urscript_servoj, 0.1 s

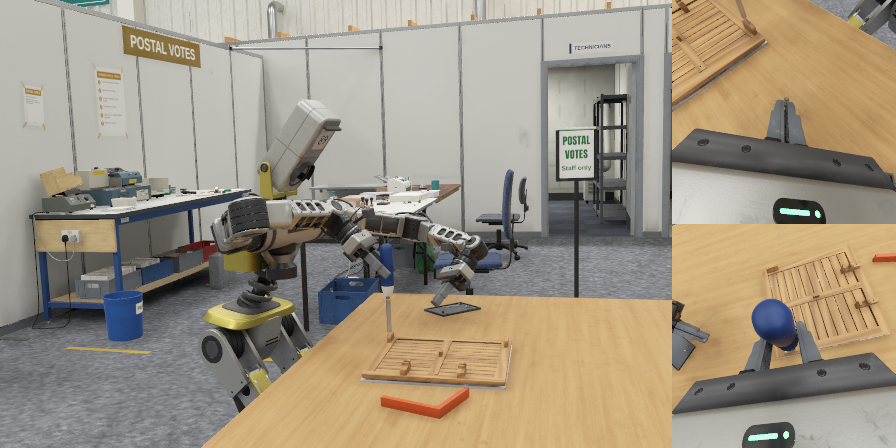R joints 109 41 -97 133 -122 75 -96, 437 -77 200, 69 19 -70, 26 -96 0, 33. L joints 72 52 -81 80 -48 79 -109, 448 178 70, -26 -73 -63, -82 51 -26, 2. Torso joints 303. Base. Camera 1326 -1593 529, -56 82 -12, 83 56 -4
servoj([1.8947, 0.7173, -1.6986, 2.3191, -2.1329, 1.3101, -1.6803]) # right
rq_move(179) # right
servoj([1.2591, 0.9116, -1.4106, 1.3968, -0.8406, 1.3813, -1.9053]) # left
rq_move(249) # left
set_torso([0.303])
set_base([0.000, 0.000, 0.0000])

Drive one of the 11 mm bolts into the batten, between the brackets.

servoj([1.8868, 0.7170, -1.7045, 2.3162, -2.1327, 1.3056, -1.6800]) # right
rq_move(200) # right
servoj([1.2002, 0.8673, -1.3747, 1.3575, -0.7358, 1.3219, -1.8530]) # left
rq_move(244) # left
set_base([0.000, 0.000, -0.0001])
